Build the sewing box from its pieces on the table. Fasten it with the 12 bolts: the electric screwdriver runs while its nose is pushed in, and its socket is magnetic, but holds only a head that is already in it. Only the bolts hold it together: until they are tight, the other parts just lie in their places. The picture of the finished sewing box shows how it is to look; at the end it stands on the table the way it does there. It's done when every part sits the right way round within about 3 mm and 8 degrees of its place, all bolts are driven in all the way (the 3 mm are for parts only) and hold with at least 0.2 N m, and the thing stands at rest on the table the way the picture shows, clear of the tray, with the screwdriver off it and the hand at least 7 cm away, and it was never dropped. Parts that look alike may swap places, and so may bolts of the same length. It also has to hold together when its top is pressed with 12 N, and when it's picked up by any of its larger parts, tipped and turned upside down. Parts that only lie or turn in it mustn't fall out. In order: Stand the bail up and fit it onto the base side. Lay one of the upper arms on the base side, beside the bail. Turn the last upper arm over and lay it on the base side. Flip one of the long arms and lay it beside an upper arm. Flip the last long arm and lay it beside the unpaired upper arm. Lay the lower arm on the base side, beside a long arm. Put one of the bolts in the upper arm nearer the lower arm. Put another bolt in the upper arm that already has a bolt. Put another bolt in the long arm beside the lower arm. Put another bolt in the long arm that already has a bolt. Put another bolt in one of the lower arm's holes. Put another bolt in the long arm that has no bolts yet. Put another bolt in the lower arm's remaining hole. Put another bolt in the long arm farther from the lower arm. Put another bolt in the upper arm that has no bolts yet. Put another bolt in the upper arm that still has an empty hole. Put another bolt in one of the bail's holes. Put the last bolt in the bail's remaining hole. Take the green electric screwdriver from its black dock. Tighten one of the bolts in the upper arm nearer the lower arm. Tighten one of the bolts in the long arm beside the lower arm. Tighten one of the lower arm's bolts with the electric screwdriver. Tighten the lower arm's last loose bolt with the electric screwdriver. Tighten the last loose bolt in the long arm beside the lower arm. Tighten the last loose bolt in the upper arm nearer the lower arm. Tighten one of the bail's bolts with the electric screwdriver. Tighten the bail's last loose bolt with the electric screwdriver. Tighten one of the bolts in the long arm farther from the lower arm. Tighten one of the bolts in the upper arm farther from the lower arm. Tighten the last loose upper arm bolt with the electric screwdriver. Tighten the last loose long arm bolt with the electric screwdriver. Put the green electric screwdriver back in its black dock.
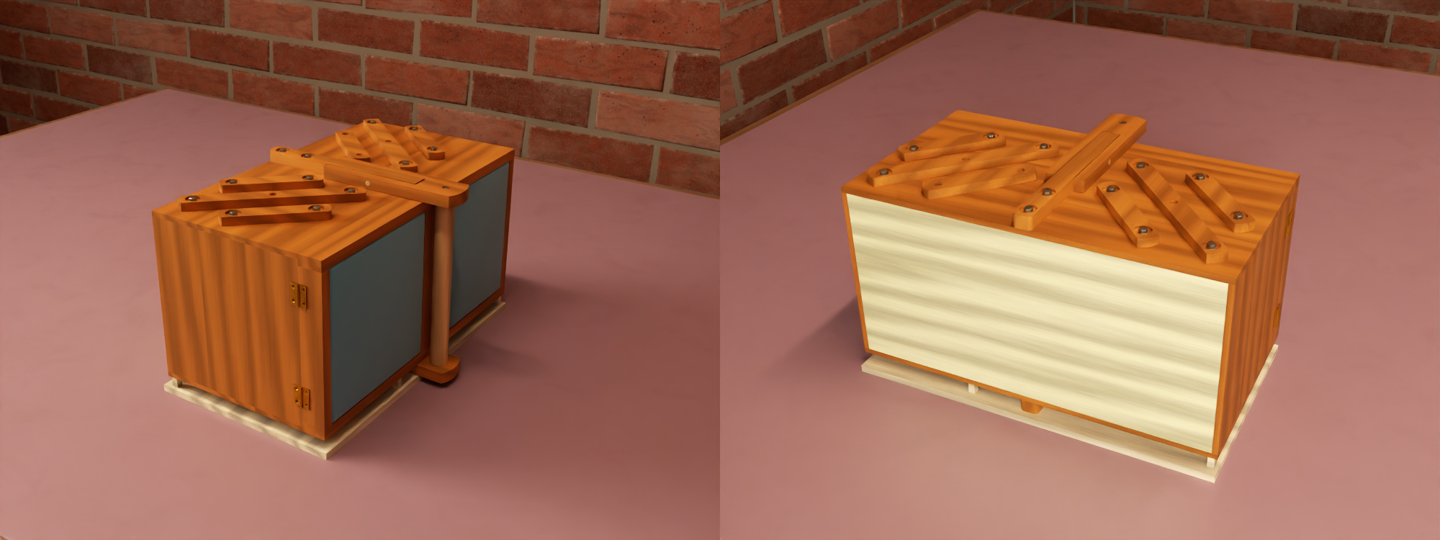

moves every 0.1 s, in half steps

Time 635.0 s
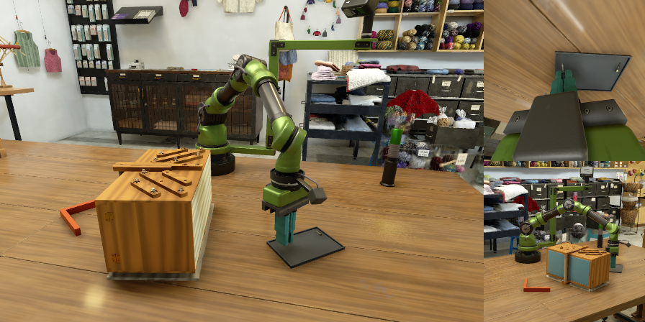C520 R525594387501600498574501567006e506508459

R479408519508462509500
R474420522510452513500
R470438524512448514500
R470452524515446514500
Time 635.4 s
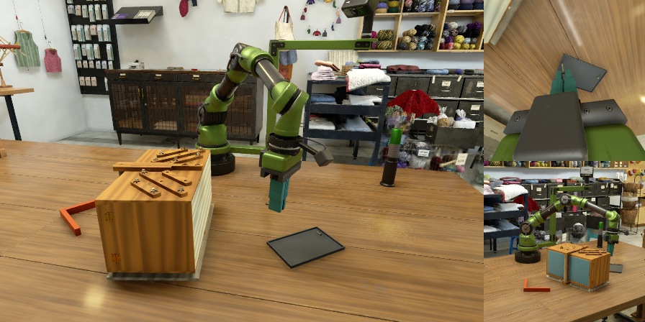C520 R520577392492600504548500588006e503501462

R469460523516446512500
R469468523516446512500
R468472521516446512500
R470476520519446512500
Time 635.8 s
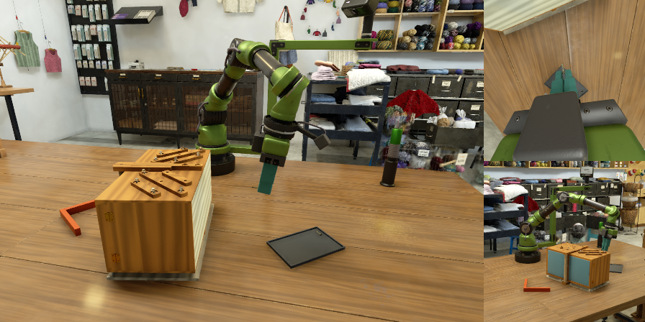C520 R513569397481598509509492599006e502498464

R470476520520448511500
R469478518519448510500
R468480516521448509500
R470482515522448510500
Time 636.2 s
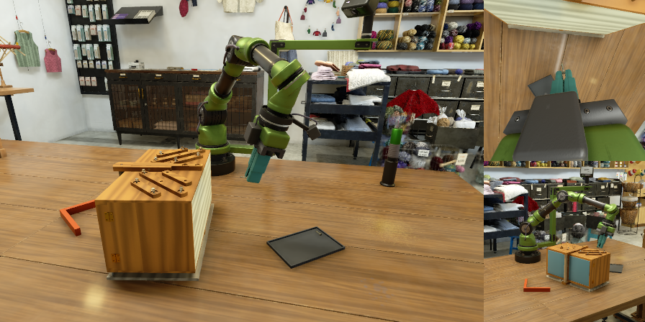C520 R506564400469594514472477593006e500496465

R471482514524448509500
R471482514524448509500
R470482513526448508500
R473482509527450510500
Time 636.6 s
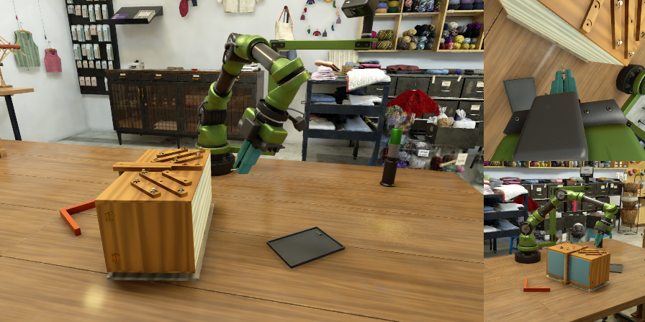C520 R501561403458590515445462574006e500495467

R473484509527450510500
R473484509528450509500
R473482506529452511500
R473484506531452510500
